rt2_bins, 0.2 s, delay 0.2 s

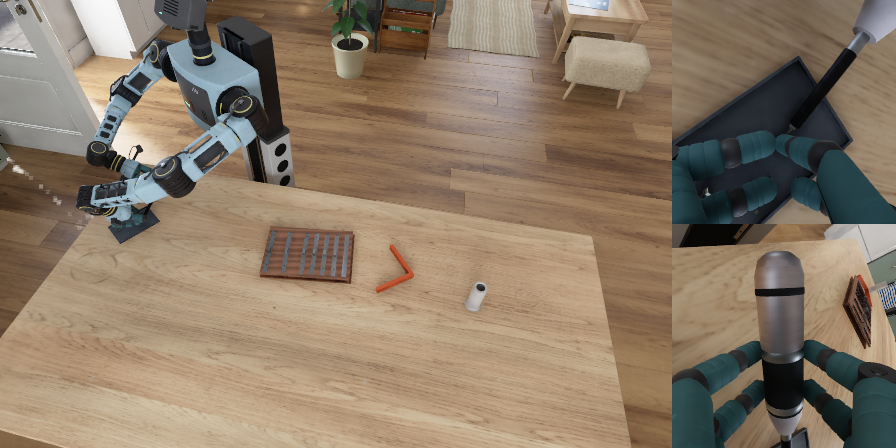R 307 -67 68, -53 68 -51, 14 66 74, 26, tips 18 -22 130, 19 20 130, -19 21 131, -19 -21 130. L 446 -11 17, -41 -12 -91, -76 60 26, 0, tips 1 0 133, 19 -13 105, -19 -13 106, -19 13 106. Base. Camera 606 1171 1166, -44 -46 -77, -72 69 -1

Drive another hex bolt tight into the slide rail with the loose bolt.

0 129 129 127 128 128 128 230 128 128 128 128 128 128 128 128 128 128 128 128 128 128 128 128 128 128 255 127 127 127 128 128 128 128 128 128 128 128 128 128 128 128
